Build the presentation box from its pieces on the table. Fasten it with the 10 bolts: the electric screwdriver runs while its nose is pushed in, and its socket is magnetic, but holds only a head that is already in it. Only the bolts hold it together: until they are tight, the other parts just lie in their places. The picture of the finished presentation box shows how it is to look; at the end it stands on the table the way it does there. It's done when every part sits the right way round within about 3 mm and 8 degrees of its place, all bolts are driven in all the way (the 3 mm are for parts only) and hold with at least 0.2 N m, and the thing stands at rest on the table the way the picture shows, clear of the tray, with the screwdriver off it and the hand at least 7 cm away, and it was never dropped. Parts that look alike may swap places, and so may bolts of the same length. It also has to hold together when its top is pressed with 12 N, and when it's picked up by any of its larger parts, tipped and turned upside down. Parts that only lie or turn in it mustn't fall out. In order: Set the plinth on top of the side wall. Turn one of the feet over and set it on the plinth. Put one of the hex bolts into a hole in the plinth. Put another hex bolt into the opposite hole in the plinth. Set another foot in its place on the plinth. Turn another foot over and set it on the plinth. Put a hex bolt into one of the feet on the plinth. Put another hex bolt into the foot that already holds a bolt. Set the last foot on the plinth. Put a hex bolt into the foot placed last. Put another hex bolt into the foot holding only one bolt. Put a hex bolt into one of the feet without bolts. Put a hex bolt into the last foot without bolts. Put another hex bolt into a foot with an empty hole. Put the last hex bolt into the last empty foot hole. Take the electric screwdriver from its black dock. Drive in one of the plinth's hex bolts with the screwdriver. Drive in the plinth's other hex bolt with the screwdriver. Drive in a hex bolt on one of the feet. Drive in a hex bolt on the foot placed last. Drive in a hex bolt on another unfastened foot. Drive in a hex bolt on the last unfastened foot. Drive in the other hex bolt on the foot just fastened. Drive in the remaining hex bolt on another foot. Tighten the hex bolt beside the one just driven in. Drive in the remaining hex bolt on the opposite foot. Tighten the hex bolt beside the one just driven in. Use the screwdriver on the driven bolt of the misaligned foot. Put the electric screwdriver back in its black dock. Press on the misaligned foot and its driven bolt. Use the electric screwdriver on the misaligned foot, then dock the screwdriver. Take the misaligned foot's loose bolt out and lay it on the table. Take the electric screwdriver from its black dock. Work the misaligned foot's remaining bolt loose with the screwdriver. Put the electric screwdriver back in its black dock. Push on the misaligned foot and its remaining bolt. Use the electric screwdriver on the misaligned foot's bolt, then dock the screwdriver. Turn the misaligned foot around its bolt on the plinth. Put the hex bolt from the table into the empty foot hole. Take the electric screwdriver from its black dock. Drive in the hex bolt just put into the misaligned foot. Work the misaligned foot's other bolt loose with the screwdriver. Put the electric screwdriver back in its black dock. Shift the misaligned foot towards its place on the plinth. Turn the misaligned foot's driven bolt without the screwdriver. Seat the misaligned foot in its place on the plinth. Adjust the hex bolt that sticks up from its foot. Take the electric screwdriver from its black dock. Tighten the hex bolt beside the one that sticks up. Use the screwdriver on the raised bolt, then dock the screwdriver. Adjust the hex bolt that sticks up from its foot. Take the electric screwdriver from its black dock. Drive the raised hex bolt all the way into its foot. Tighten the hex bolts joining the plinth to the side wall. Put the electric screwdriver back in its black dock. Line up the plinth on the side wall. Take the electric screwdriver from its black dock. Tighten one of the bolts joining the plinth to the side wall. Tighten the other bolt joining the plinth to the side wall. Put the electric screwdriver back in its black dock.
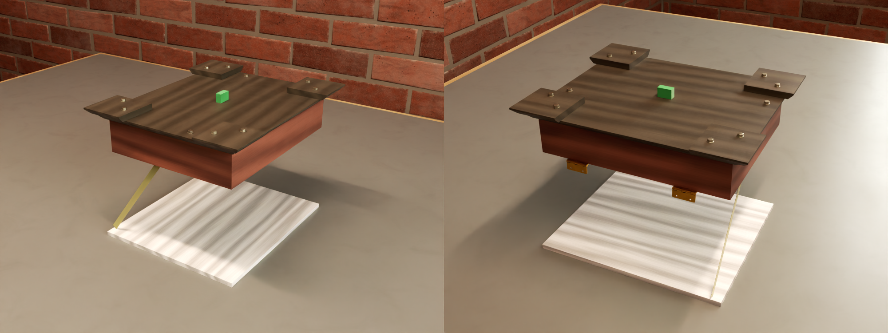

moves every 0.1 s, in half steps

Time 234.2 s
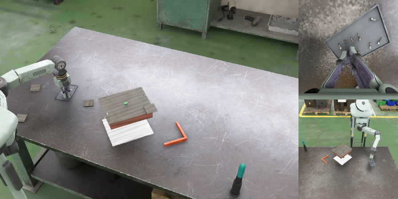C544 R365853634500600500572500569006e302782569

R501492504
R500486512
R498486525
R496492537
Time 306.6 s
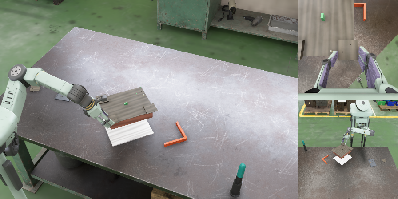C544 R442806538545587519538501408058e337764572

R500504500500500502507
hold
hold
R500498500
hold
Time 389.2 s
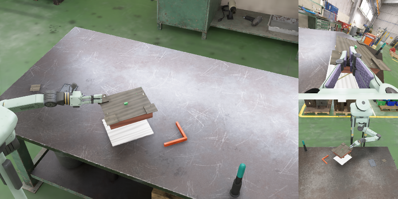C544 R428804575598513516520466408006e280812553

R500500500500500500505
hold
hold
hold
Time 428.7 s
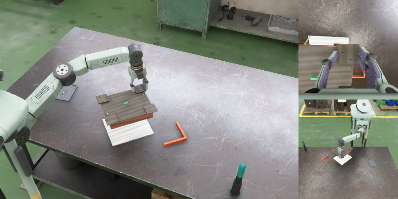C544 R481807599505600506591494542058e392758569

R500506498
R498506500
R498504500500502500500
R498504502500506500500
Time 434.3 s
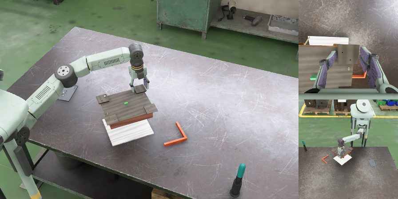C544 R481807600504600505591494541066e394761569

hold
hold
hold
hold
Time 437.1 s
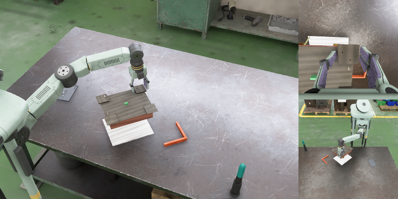C544 R481807600504600505591494541066e394761569

hold
hold
hold
hold
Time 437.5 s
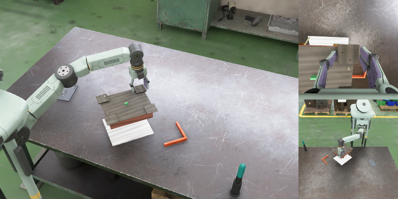C544 R481807600504600505591494541066e394761569

hold
hold
hold
hold
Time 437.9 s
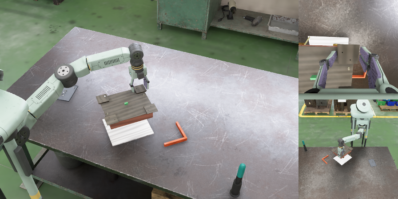C544 R481807600504600505591494541066e394761569

hold
hold
hold
hold
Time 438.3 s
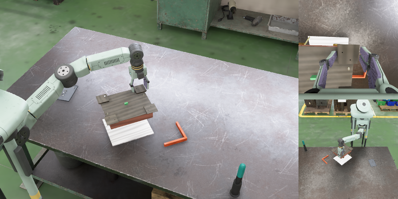C544 R481807600504600505591494541066e394761569

hold
hold
hold
hold
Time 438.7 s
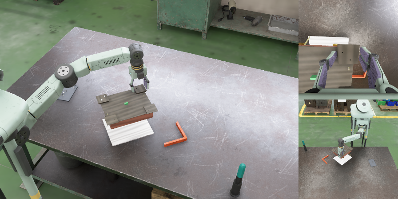C544 R481807600504600505591494541066e394761569

hold
hold
hold
hold
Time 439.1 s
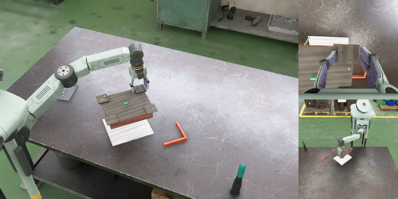C544 R481807600504600505591494541066e394761569

hold
hold
hold
hold
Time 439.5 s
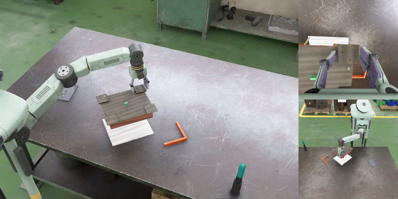C544 R481807600504600505591494541066e394761569

hold
hold
hold
hold
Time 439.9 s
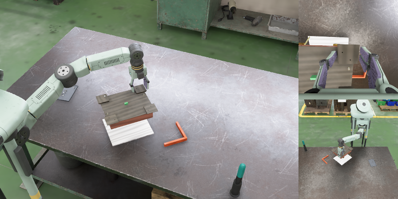C544 R481807600504600505591494541066e394761569

hold
hold
hold
hold
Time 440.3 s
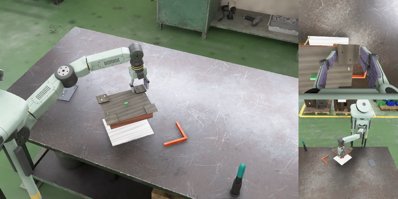C544 R481807600504600505591494541066e394761569

hold
hold
hold
hold
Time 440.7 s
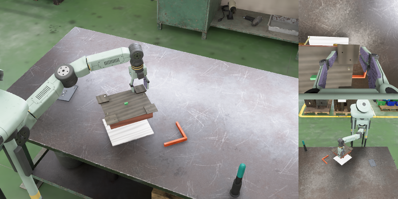C544 R481807600504600505591494541066e394761569

hold
hold
hold
hold
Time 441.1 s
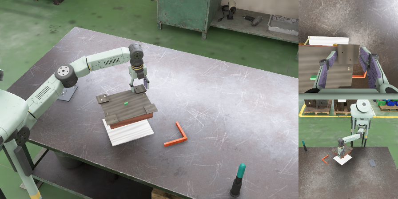C544 R481807600504600505591494541066e394761569

hold
hold
hold
hold
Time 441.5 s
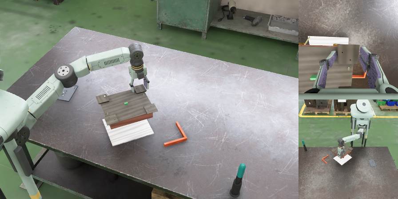C544 R481807600504600505591494541066e394761569

hold
hold
hold
hold
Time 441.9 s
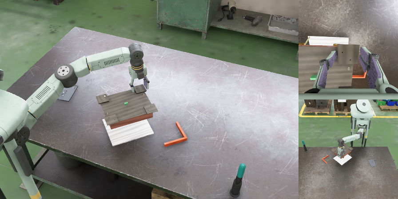C544 R481807600504600505591494541066e394761569

hold
hold
hold
hold
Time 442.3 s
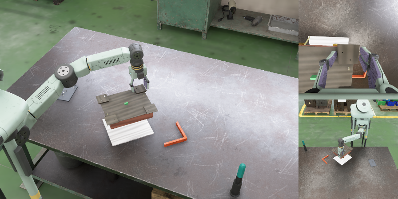C544 R481807600504600505591494541066e394761569

hold
hold
hold
hold
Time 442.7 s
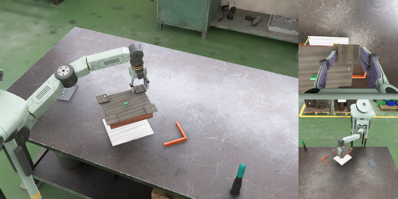C544 R481807600504600505591494541066e394761569

hold
hold
hold
hold
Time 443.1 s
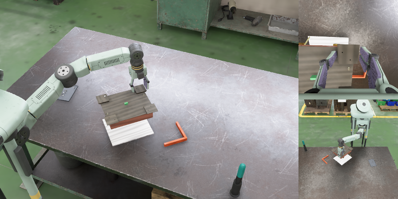C544 R481807600504600505591494541066e394761569

hold
hold
hold
hold
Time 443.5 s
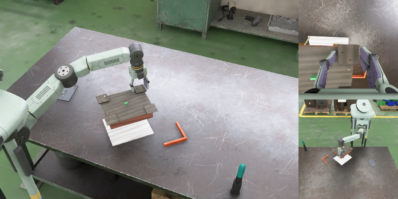C544 R481807600504600505591494541066e394761569

hold
hold
hold
hold
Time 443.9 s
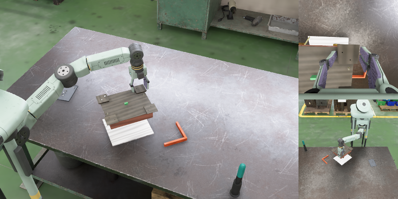C544 R481807600504600505591494541066e394761569

hold
hold
hold
hold
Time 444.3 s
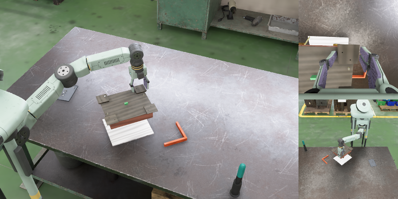C544 R481807600504600505591494541066e394761569

hold
hold
hold
hold
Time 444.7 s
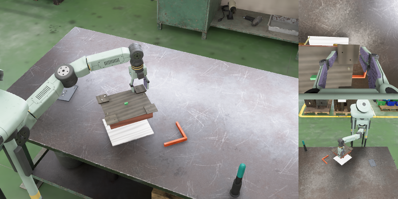C544 R481807600504600505591494541066e394761569

hold
hold
hold
hold
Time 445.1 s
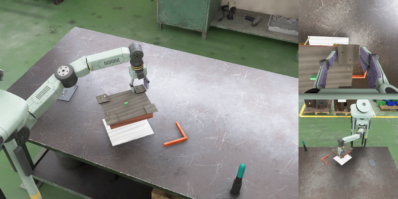C544 R481807600504600505591494541066e394761569

hold
hold
hold
hold
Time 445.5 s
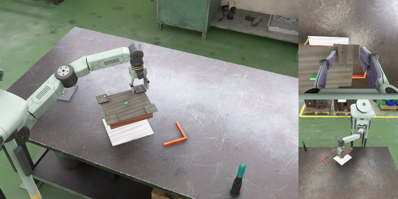C544 R481807600504600505591494541066e394761569

hold
hold
hold
hold
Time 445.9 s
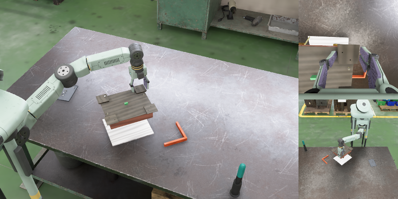C544 R481807600504600505591494541066e394761569

hold
hold
hold
hold
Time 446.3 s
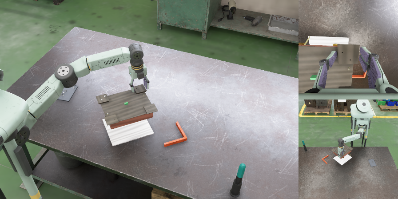C544 R481807600504600505591494541066e394761569

hold
hold
hold
hold
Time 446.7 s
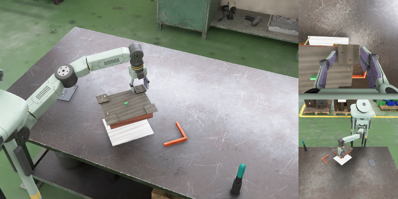C544 R481807600504600505591494541066e394761569

hold
hold
hold
hold
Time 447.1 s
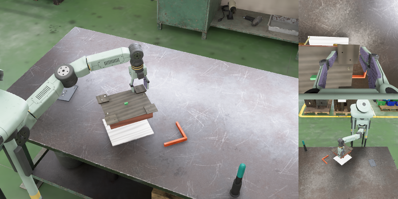C544 R481807600504600505591494541066e394761569

hold
hold
hold
hold
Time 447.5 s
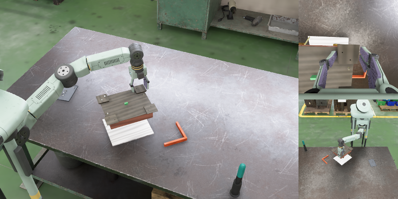C544 R481807600504600505591494541066e394761569

hold
hold
hold
hold
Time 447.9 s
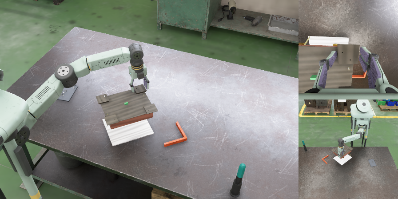C544 R481807600504600505591494541066e394761569

hold
hold
hold
hold
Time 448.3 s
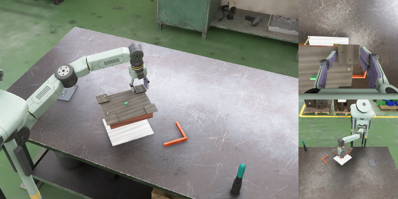C544 R481807600504600505591494541066e394761569

hold
hold
hold
hold
